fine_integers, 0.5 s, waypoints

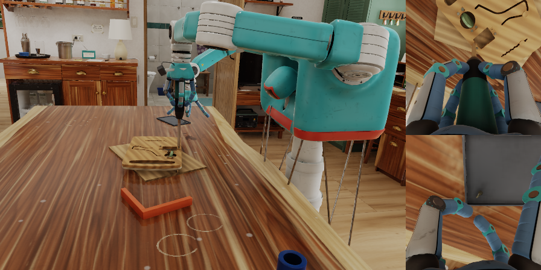R 359 -500 794, 0 0 -100, -20 -98 0, 7, tips 0 -10 111, 93 0 111, 0 10 111, -92 0 112. L 424 -57 951, 0 1 -100, 100 4 0, 24, tips 0 19 122, 17 0 122, 0 -19 123, -21 0 123. Base. Camera 477 953 1166, -12 -95 -30, -99 12 5
35942,-49962,79369,31240,-3225,-31,741,0,-1044,11149,9324,0,11120,0,1037,11101,-9223,0,11202,42369,-5691,95144,-21769,-22622,-127,2421,0,1861,12234,1681,0,12231,0,-1901,12303,-2140,0,12286,0,0,0

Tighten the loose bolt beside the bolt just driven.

35927,-49995,79354,31240,-3225,-24,727,0,-1049,11143,9657,0,10795,0,1049,11096,-9624,0,10802,42458,-5670,94705,-21756,-22625,-136,923,-200,-842,10435,-1525,100,9828,-900,1896,9451,1861,100,9285,16,-3,4
